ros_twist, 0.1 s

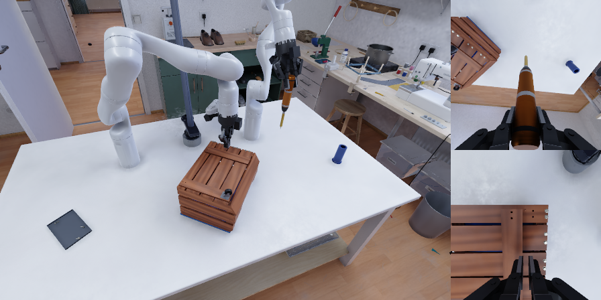R 317 75 214, 0 1 -100, -73 68 1, 8. L 298 340 428, 47 6 -88, -14 99 0, 31. Camera 1016 -216 807, -71 29 -64, 36 93 3

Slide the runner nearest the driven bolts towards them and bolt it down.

right_twist: {linear: {x: 0.048, y: -0.050, z: -0.004}, angular: {x: 0.01, y: -0.01, z: -0.04}}
right_gripper: {position: 0.038}
left_twist: {linear: {x: 0.000, y: 0.000, z: 0.000}, angular: {x: 0.00, y: 0.00, z: 0.00}}
left_gripper: {position: 0.001}
